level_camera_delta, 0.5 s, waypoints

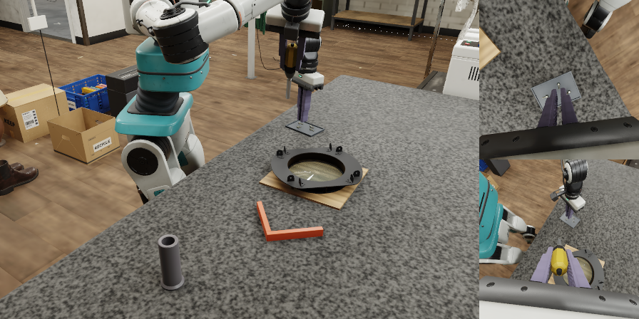R 133 329 1092, 4 87 50, 96 10 -25, 29. L 217 598 1353, -1 100 0, -49 -1 87, 9. Base. Camera 1400, 0 49 87, 100 0 0

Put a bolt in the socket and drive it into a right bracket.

R500499500500500500490 L499527499500500500501 B500500500
